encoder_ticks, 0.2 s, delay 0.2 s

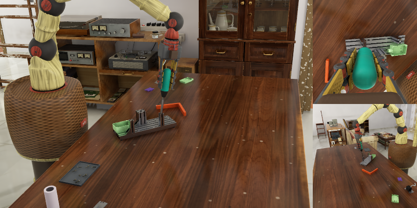R joints -2 22 24 78 -4 64 54, 632 7 233, -15 -7 -99, -75 -64 16, 36. Torso joints 207. Base. Camera 1052 -1520 809, -27 88 -39, 96 27 -4
2022,2297,2324,2941,2000,2777,2661,36,207,0,0,2048

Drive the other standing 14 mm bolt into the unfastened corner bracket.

2023,2297,2326,2943,2000,2774,2661,0,207,0,0,2048
